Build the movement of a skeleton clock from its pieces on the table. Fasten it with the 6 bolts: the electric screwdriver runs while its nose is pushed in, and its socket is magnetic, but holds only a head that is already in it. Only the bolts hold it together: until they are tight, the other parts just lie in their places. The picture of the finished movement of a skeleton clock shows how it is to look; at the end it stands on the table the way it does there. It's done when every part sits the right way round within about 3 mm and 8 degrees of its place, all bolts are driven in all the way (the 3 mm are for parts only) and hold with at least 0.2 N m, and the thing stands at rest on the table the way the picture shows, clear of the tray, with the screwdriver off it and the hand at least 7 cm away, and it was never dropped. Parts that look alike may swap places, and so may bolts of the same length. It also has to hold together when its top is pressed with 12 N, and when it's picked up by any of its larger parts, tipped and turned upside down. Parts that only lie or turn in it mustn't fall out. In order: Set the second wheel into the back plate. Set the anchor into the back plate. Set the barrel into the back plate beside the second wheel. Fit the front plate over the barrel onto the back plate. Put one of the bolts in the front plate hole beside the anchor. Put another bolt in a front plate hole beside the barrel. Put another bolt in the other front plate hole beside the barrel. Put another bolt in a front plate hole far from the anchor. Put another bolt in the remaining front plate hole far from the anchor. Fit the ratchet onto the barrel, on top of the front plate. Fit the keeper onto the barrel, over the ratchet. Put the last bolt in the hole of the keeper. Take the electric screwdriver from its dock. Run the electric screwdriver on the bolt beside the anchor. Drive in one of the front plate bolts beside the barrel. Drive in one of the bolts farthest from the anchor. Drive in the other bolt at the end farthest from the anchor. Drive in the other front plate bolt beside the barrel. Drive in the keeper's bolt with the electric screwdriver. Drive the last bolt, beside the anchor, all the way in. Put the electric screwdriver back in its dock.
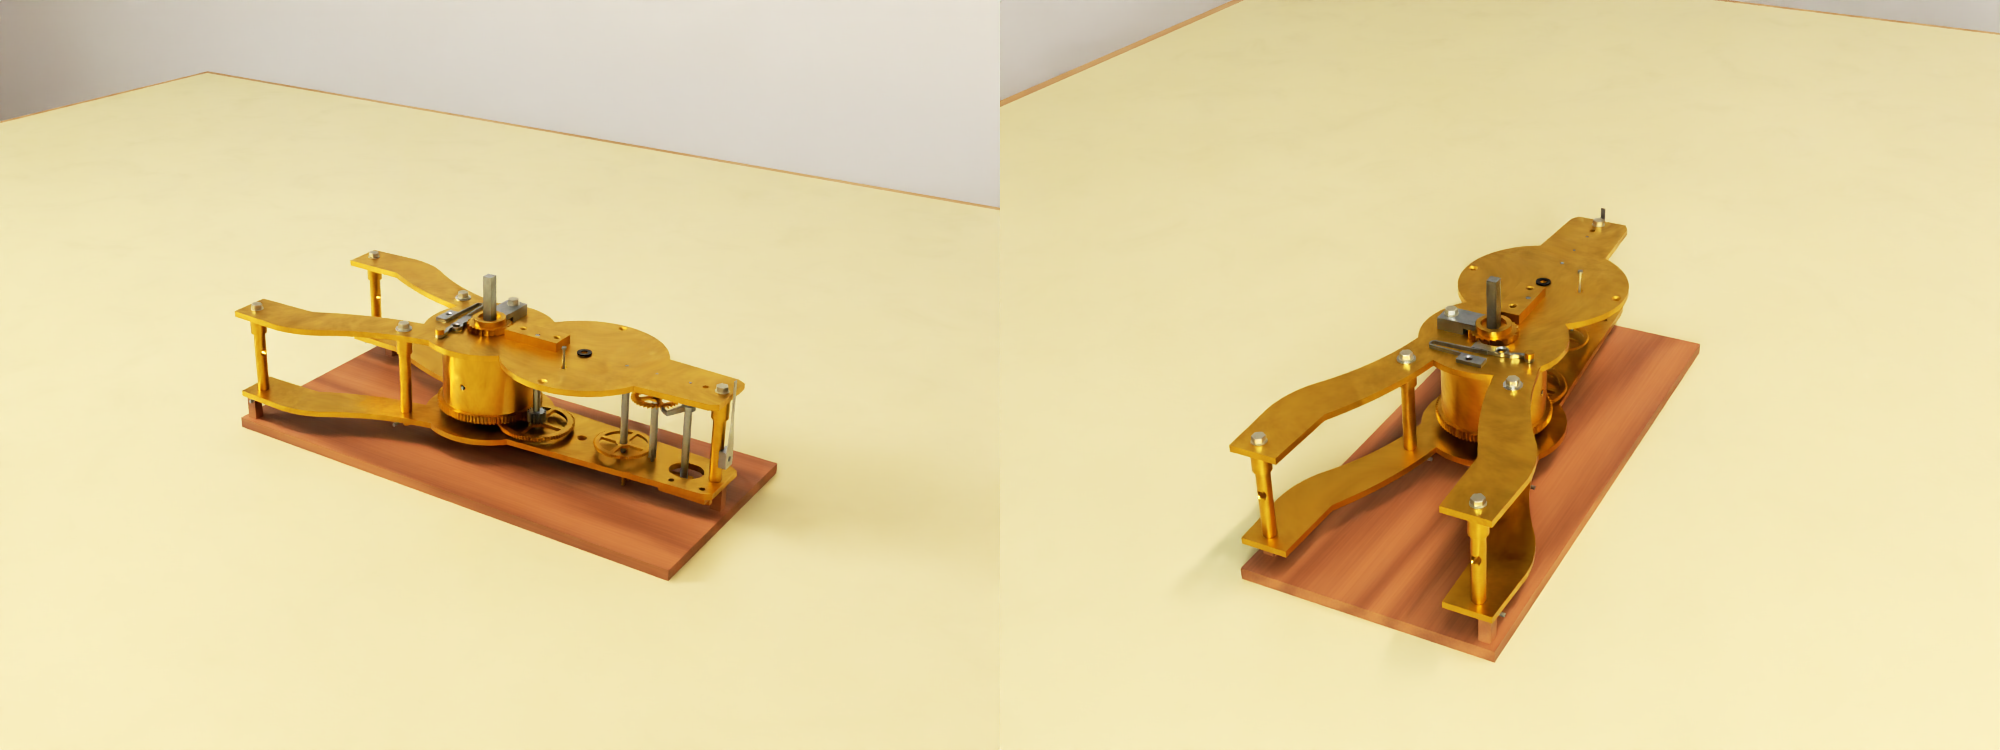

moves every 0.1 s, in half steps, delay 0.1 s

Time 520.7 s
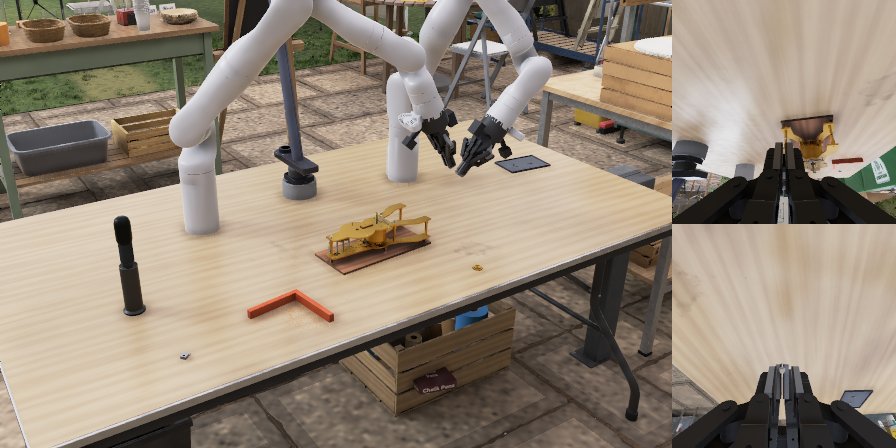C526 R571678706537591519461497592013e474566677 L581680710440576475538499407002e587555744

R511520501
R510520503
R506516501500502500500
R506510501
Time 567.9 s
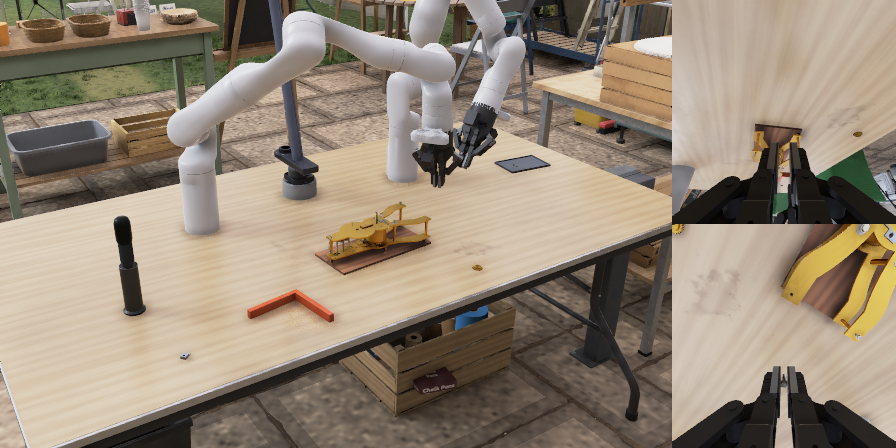C526 R561682680502599517406496534006e481584654 L582676714465585461573499432010e568545758

R478512464487482504500 L497498496522500480500
R483512468489486503500 L497496496522500480500e445492510
R486512475489486503500 L497496496519502481500
R486514475489486503500 L497498496519502481500e456496502
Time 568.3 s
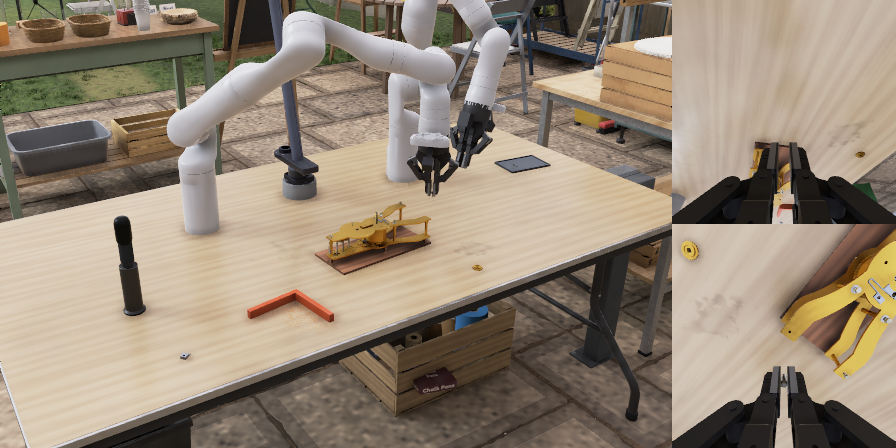C526 R557684673498600509403496524006e481584653 L581676713476593473573499432010e558543760

R486518479492488503500 L497498496521500482500
R490518481493492501500 L497498496522500480500e457502487
R493520487495494502500 L495500497522500480500e452504479
R495518493496496500500 L496500495518500482500
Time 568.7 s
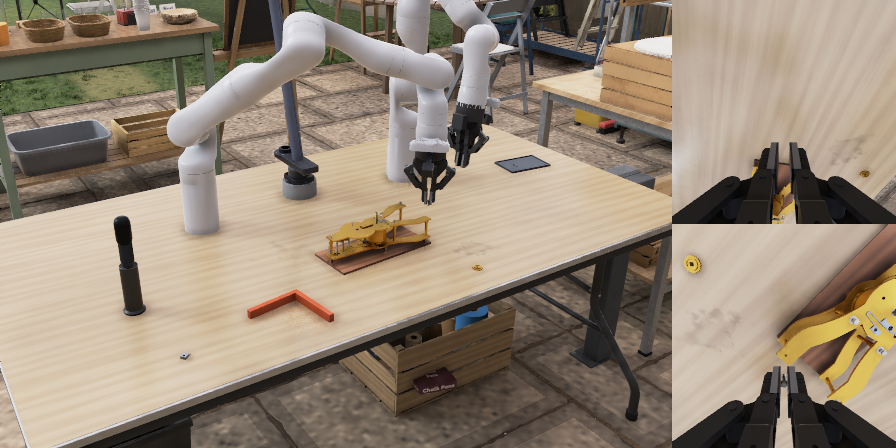C526 R555688668496600503401496516006e481584653 L580676712492599489573499431010e547543759

R496516498 L497500496515500485500
R498510499 L500500500510500489500
hold
L500500500
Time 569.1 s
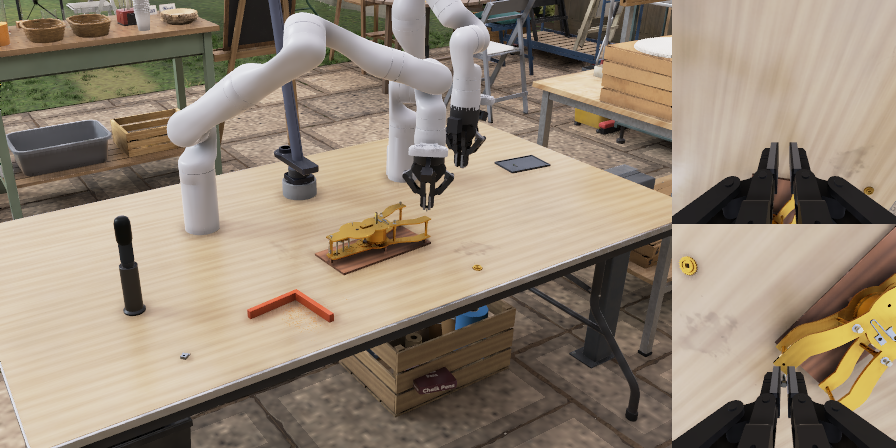C526 R554691668496600501401496515006e481585653 L580676712499600496573498431010e543544757

hold
hold
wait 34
R500502500
R502506501
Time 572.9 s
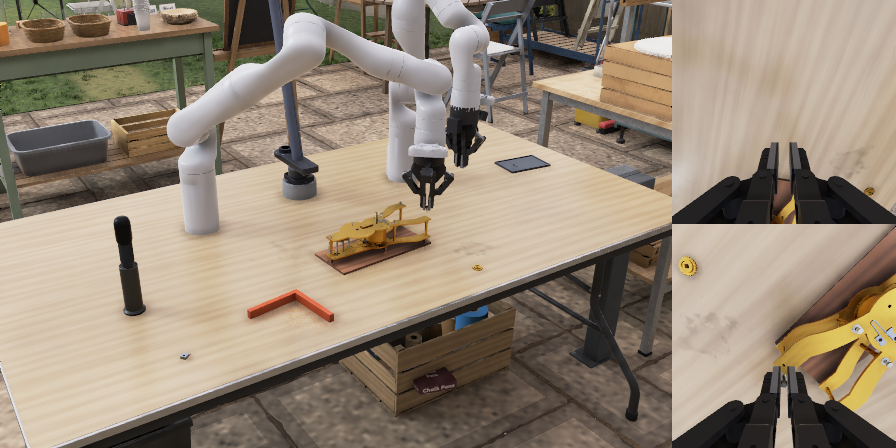C526 R554691668496600501401496516006e481585653 L580676712499600496573498431010e543544757

R502512501497500501500
R500514500496500500500
R500512500
R501508498498500499500
